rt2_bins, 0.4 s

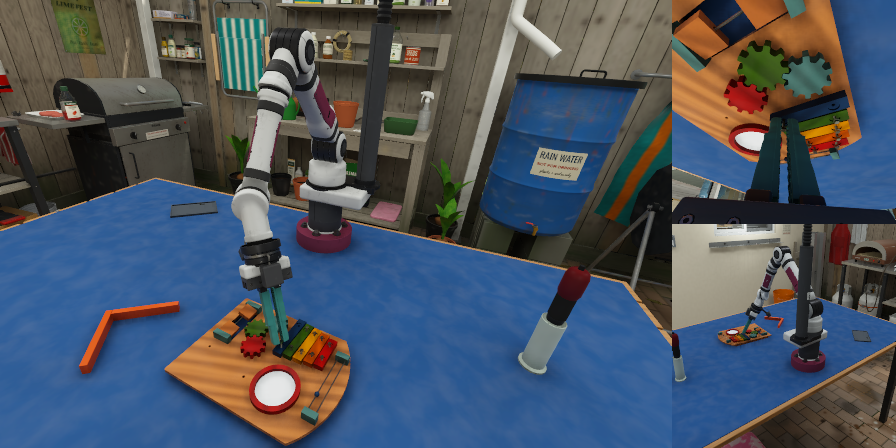R 432 86 47, 27 36 -89, -79 61 1, 6. Camera 786 292 485, -85 -28 -46, -34 94 7

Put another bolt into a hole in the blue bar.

0 128 128 126 128 128 128 255
